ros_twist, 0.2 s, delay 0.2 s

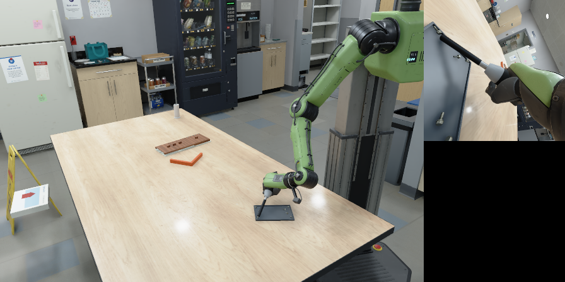R 42 -502 32, -58 7 -81, -48 -84 27, 0, tips 35 64 102, 21 38 68, 6 37 67, -9 34 61. Base. Camera 1153 -919 778, -91 15 -40, 18 98 -4

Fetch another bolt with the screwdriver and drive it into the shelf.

twist: {linear: {x: 0.006, y: -0.006, z: 0.001}, angular: {x: 0.00, y: 0.00, z: 0.02}}
gripper: {position: 0.000}
thumb: {thumb_x: 0.000, thumb_y: 0.000, thumb_z: 0.000}
index: {index_x: 0.000, index_y: 0.000, index_z: 0.000}
middle: {middle_x: 0.000, middle_y: 0.000, middle_z: 0.000}
ring: {ring_x: 0.000, ring_y: 0.000, ring_z: 0.000}
cmd_vel: {linear: {x: 0.000, y: 0.000}, angular: {z: 0.00}}
